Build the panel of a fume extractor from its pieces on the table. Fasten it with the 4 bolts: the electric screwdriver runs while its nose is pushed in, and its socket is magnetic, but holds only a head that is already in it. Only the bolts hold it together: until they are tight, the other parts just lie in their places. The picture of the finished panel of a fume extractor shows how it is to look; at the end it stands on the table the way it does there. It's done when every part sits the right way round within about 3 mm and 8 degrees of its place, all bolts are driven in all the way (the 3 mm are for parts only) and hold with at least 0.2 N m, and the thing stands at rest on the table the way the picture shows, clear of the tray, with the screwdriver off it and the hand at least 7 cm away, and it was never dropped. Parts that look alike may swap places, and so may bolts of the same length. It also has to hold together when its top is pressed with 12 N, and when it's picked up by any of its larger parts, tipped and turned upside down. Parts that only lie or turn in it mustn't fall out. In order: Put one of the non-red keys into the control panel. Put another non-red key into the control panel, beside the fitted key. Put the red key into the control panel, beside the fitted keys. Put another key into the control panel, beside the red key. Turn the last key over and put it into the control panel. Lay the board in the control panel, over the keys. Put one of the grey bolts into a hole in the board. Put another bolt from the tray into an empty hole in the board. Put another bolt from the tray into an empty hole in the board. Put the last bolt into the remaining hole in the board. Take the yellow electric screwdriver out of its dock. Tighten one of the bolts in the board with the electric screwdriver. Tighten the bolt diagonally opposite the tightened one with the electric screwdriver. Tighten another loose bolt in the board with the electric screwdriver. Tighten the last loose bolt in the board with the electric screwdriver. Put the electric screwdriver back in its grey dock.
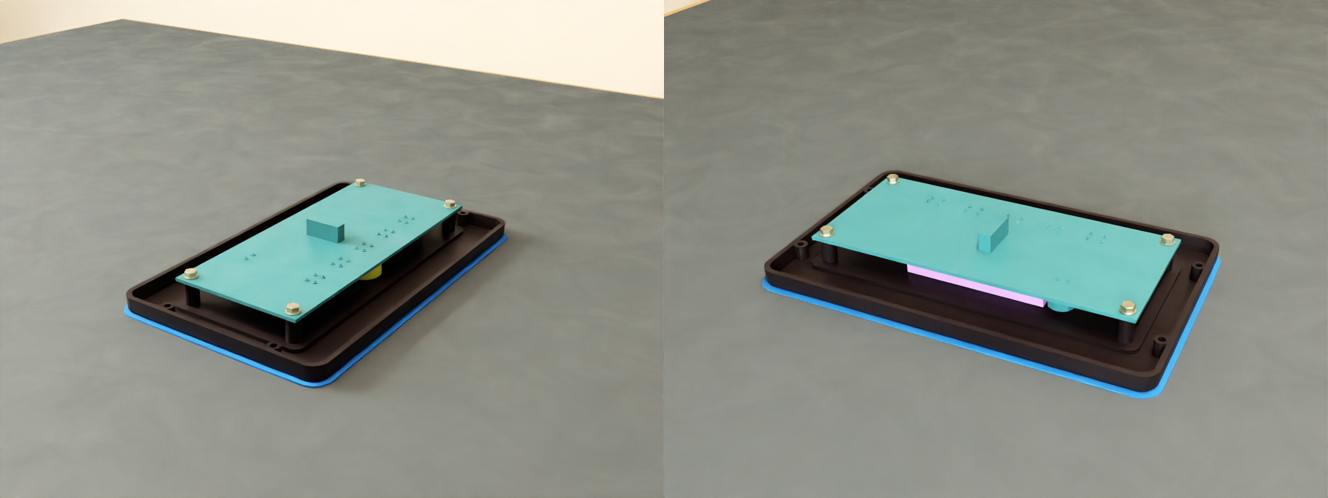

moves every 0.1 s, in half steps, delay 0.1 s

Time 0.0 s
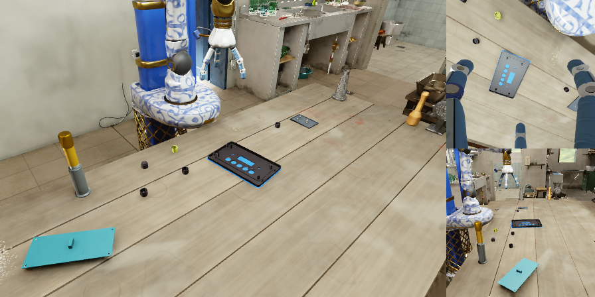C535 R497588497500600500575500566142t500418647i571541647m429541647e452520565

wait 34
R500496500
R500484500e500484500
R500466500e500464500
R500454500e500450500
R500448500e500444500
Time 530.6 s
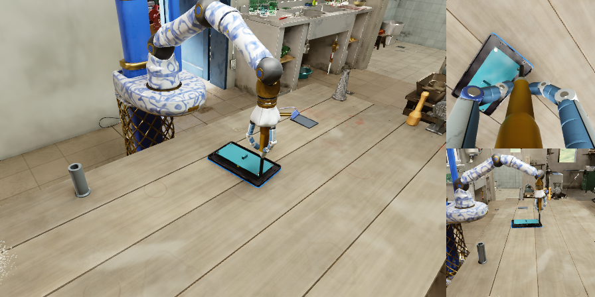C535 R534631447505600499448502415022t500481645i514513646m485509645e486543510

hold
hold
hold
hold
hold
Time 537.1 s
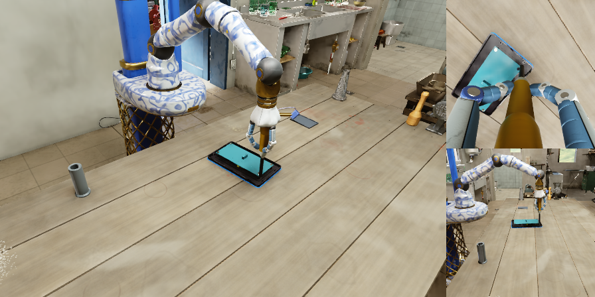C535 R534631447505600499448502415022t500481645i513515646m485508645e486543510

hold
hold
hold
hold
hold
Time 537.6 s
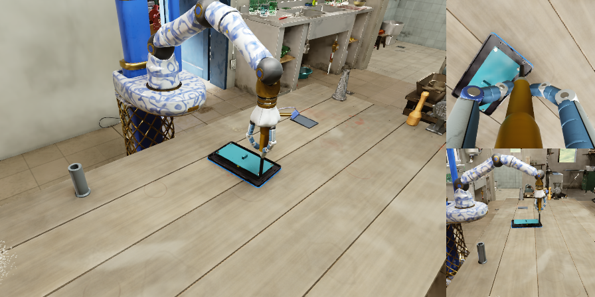C535 R534631447505600499448502415022t500481645i513515646m485508645e486543510

hold
hold
hold
hold
hold
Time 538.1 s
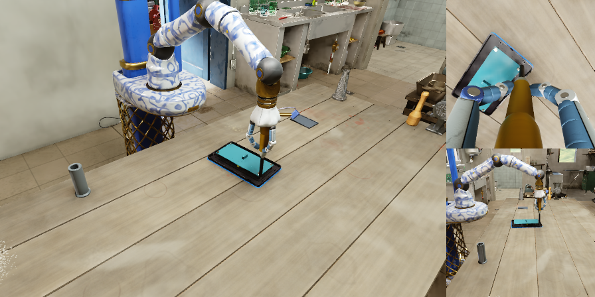C535 R534631447505600500448502415022t500481645i513515646m485508645e486543510

hold
hold
hold
hold
hold
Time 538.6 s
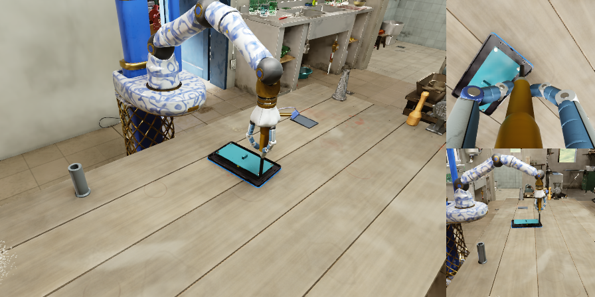C535 R534631447505600500448502415022t500481645i513515646m485508645e486543510

hold
hold
hold
hold
hold
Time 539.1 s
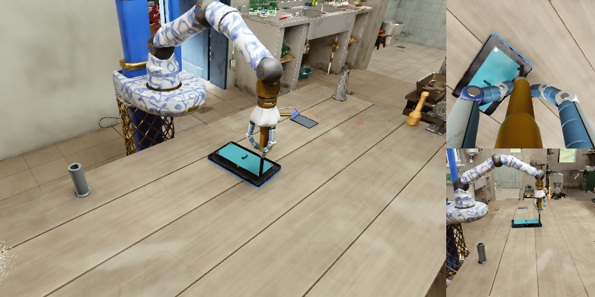C535 R534631447505600500448502415022t500481645i512516646m485508645e486543510

hold
hold
hold
hold
hold
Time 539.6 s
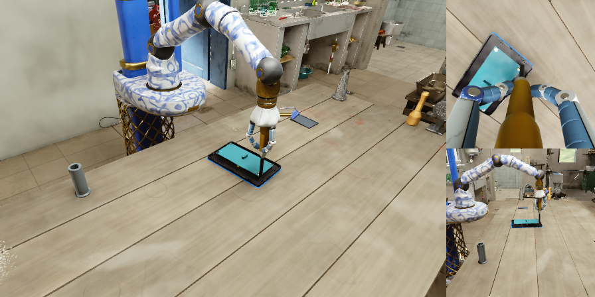C535 R534631447505600500448502415022t500481645i512516645m485508645e486543510

hold
hold
hold
hold
hold
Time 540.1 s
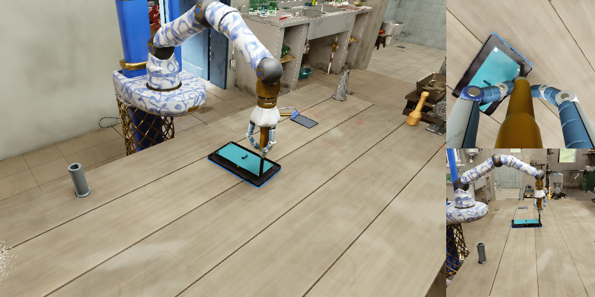C535 R534631447505600500448502415022t500481645i511516645m485508645e486543510

hold
hold
hold
hold
hold
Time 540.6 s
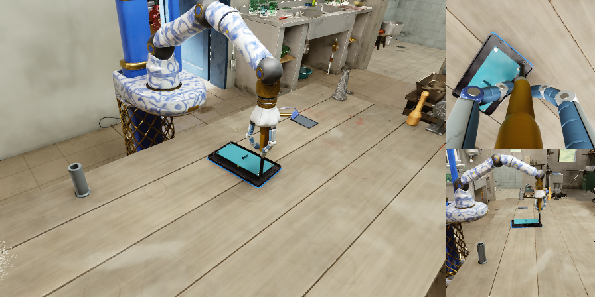C535 R534631447505600500448502415021t500481645i511517645m485508645e486543510

hold
hold
hold
hold
R501524502
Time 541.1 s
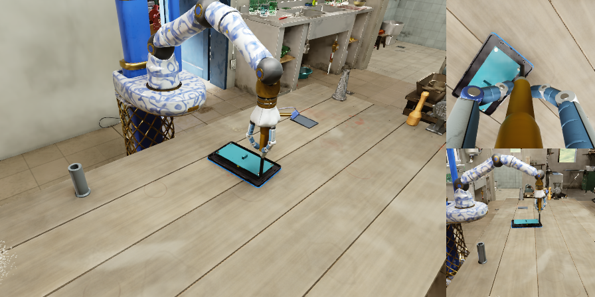C535 R534631447505600500448503415021t500481645i511517645m485508645e486543510

R501522502
R504514501
R504506501
R502498499
R500490498
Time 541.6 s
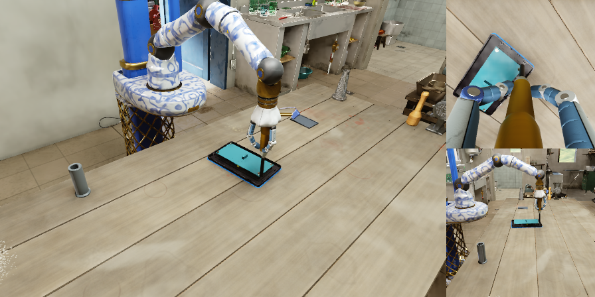C535 R534631447505600501448503415021t500481645i511517645m485508645e486543510

R500488500
R500484500
R500474500
R500466500
R500462500
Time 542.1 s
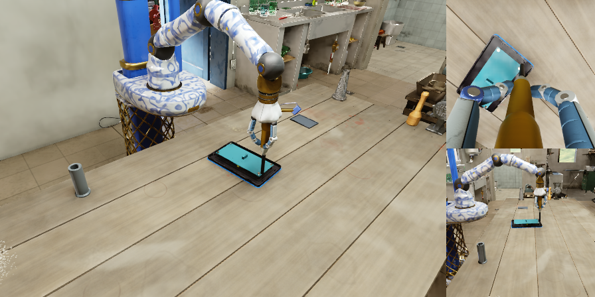C535 R534627447506600501448504415021t500481646i511517645m485508645e486542510

R500464500
R500474500
R500482502
R498488501
hold
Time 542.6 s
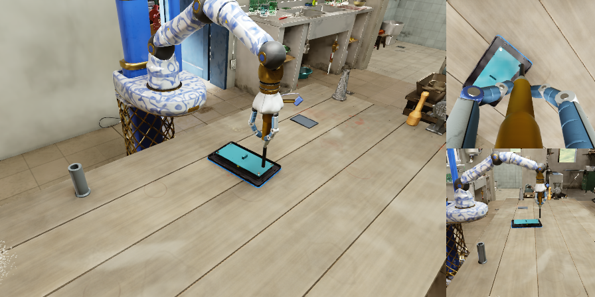C535 R534619447506600501448504415021t500481646i511517645m485508645e484539511

R500498500
hold
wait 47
R496498501501500502500
R493496502503500505500
R493496502503500505500
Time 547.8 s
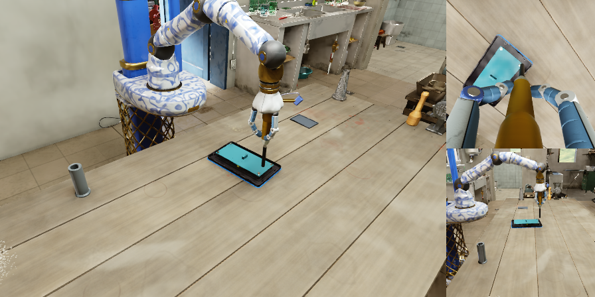C535 R534619447505600501448504415021t500481646i511517645m485508645e484539511

R493496502
R493498502501500502500
R496498501
hold
hold
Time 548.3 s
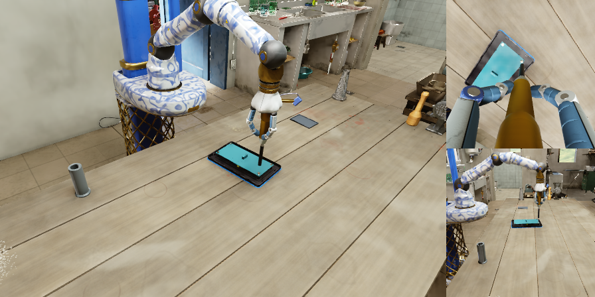C535 R532619448502600503448504415021t500481646i511517645m485508645e485540511

hold
hold
hold
hold
hold
Rm537479467
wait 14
Ri467469466
hold
hold
hold
hold
hold
hold
hold
hold
hold
hold
hold
hold
Rm537480467
hold
hold
Rt500533478
hold
hold
hold
hold
hold
hold
hold
hold
hold
R500500502
R501504502
R501512502
R501520502
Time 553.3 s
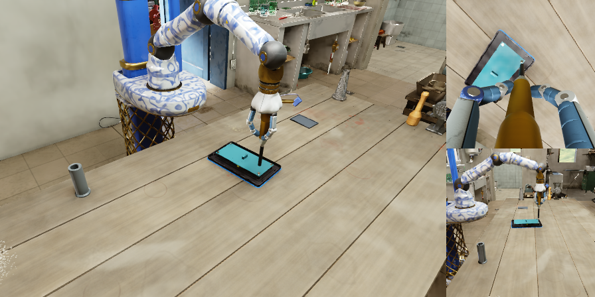C535 R533619448502600504448504415021t500481646i511516645m485507645e485540511

R501522502
R501522502
R501518502
R500512502
R500506502
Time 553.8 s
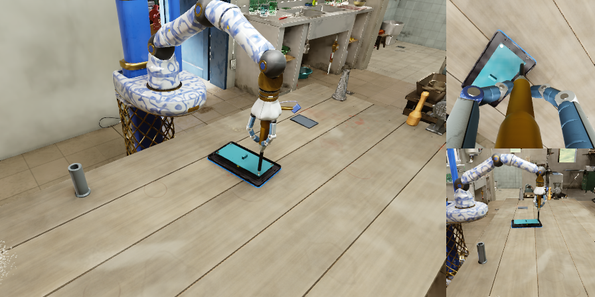C535 R533626448502600504448504415021t500481646i511516645m485507645e486542510

R500504502
R500504502
R500504500
R500504500
R500506498i468469466
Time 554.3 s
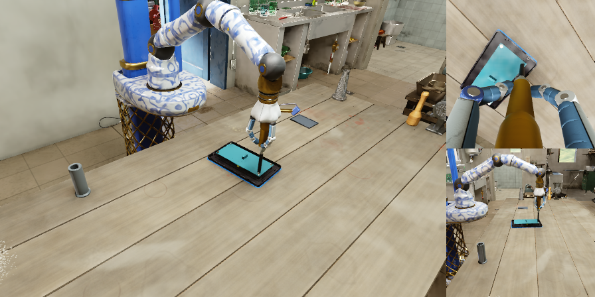C535 R533627449502600504448504415021t500481646i511516645m485507645e486542510

R500508498
R501508496
R499508498
R500510498
hold
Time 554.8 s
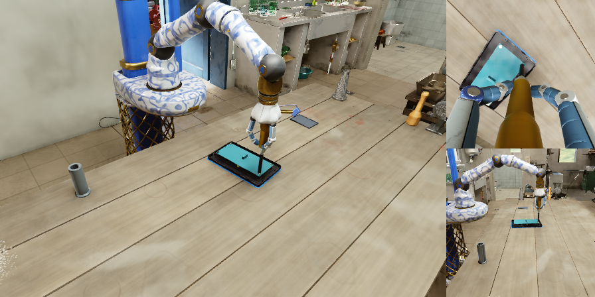C535 R533628448502600503448504415021t500481646i511516645m485507645e486543510

R500510500
hold
hold
hold
hold
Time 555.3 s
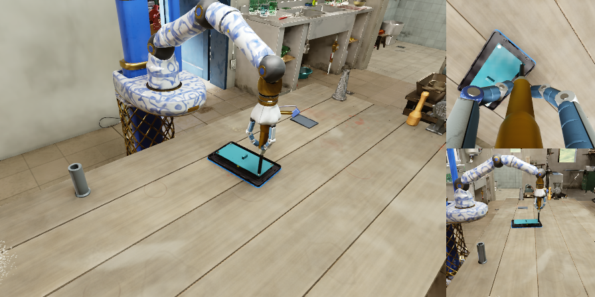C535 R533629448502600503448504415021t500481646i511516645m485507645e487543510

hold
hold
hold
hold
hold
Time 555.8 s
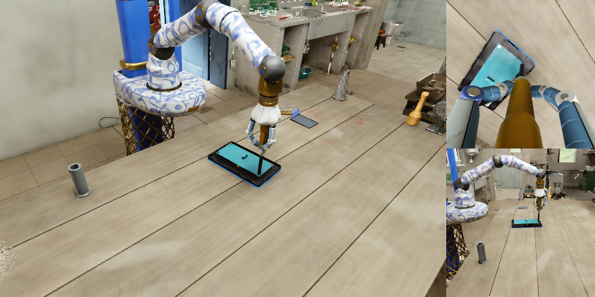C535 R533629448502600503448504415021t500481646i511517645m485507645e487544510

hold
hold
hold
hold
hold
hold
Ri468468466
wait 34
R502506500
hold
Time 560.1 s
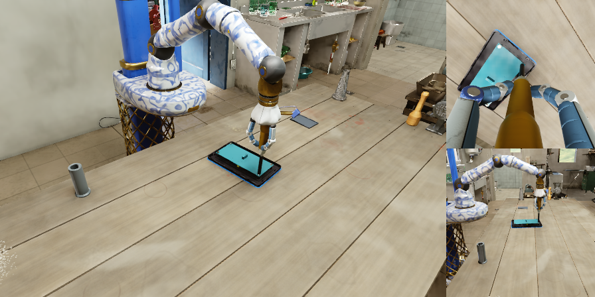C535 R533629448502600503448504415021t500481646i511516645m485507645e487544510

R500512500
R500516500i469467466
R500518500
R500522500
R500526498
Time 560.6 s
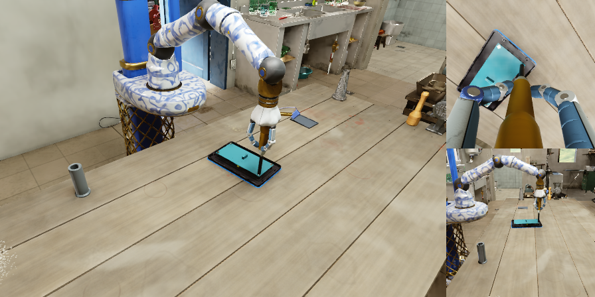C535 R533630448502600503448504415021t500481646i511516645m485507645e487544509

R500530498t500533479i467471466m537480466
R502532499
hold
hold
R502532500
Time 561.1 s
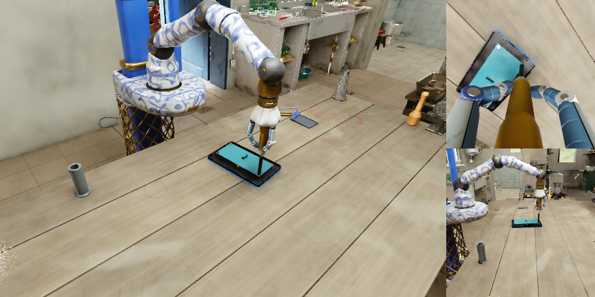C535 R533630447502600503448504415021t500480646i510516645m485507645e487545509

hold
R502532500
R504532501
hold
hold
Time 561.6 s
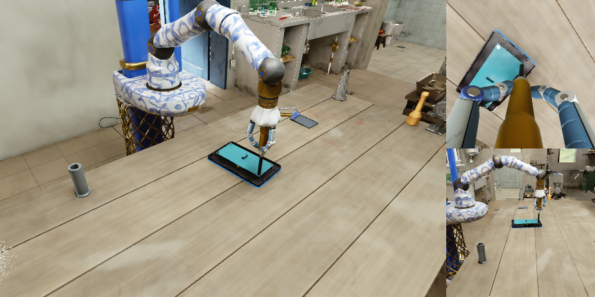C535 R533630448502600503448504415021t500481646i510517645m485507645e487545509

R502532500
hold
hold
hold
hold
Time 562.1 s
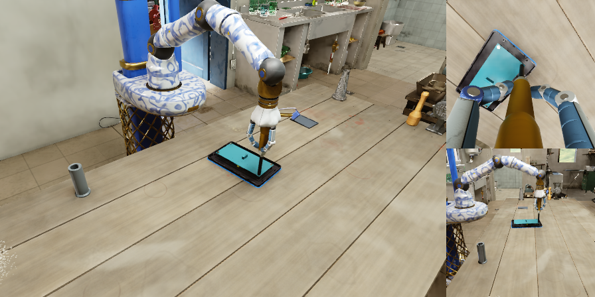C535 R533631448502600503448504415021t500481646i510517645m485507645e487545509

hold
hold
hold
hold
hold
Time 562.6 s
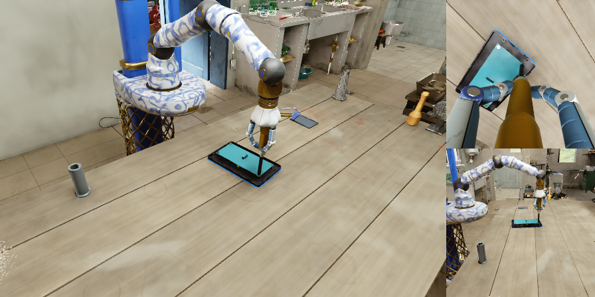C535 R533631448502600503448503415021t500481646i510517645m485507645e487545509

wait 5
R502524499
R502512500
R502502500
R501494502
R500492502
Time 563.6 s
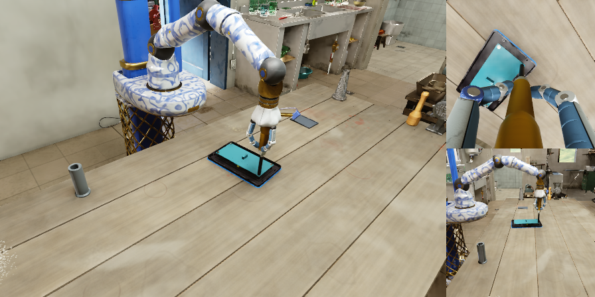C535 R533630448501600503448504415021t500481646i510517645m485507645e487545509

hold
R500498500500496498500i467470466
R500500500500492498500
hold
hold
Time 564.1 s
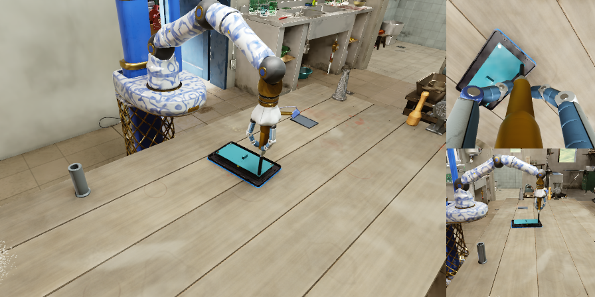C535 R533629448502600503451504413021t500481646i510517645m485507645e487544509

R500492500
R500482500
R500480500
R500490502
R500498500
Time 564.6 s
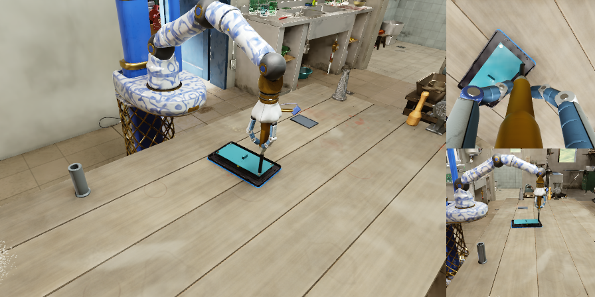C535 R533627448502600503451504413021t500480646i510517645m485507645e486543510

R500498500500498500500
hold
hold
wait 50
R500492502
R497486505
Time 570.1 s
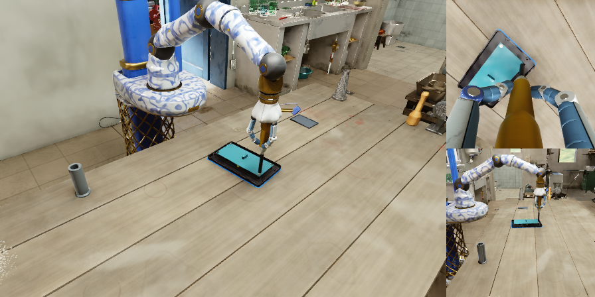C535 R533627448502600503451504413021t500480646i510517645m485507645e486543510

R492482516
R486482530
R478482546
R470484561e486444548
R465486576
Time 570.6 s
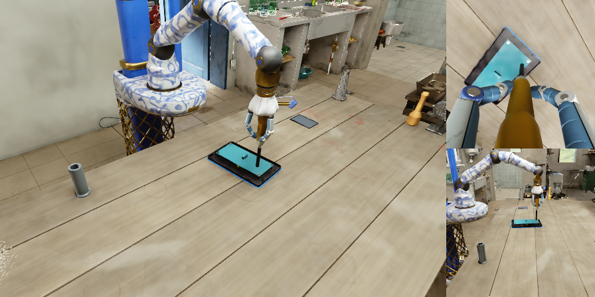C535 R531624454502600503451504413021t500480646i510517645m485507645e484535515

R463486583
R460490585
R458492584
R456492584
R456490586
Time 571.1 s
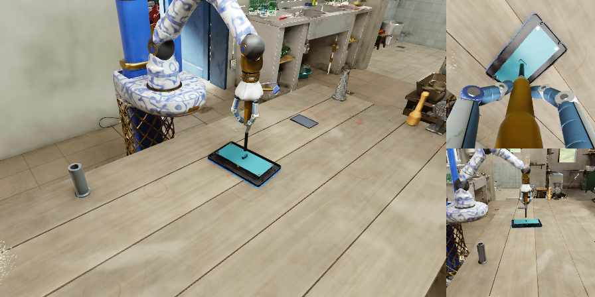C535 R520621475503600503452504413021t500480646i510517645m485507645e476519530

R462490577m537480467
R468490562
R477492542i468469466
R485494527
R492496515
